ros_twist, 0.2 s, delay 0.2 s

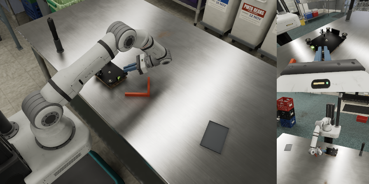R 557 99 68, -67 64 -37, 69 72 0, 8. Base. Camera -43 -594 923, 47 46 -75, 70 -72 -1

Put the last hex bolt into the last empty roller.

twist: {linear: {x: 0.000, y: 0.000, z: 0.000}, angular: {x: 0.00, y: 0.00, z: 0.00}}
gripper: {position: 0.023}
cmd_vel: {linear: {x: 0.000, y: 0.000}, angular: {z: 0.00}}
